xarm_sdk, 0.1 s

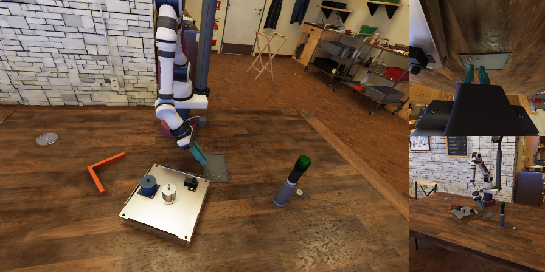R 279 72 819, 15 55 -82, -96 28 1, 12. Camera 755 -66 1329, -75 20 -62, 17 98 11
arm.set_servo_cartesian([278.7, 71.8, 818.5, 179.3, 34.9, -106.7])
arm.set_gripper_position(125)

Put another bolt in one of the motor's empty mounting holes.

arm.set_servo_cartesian([275.7, 71.0, 812.6, 180.1, 34.0, -105.5])
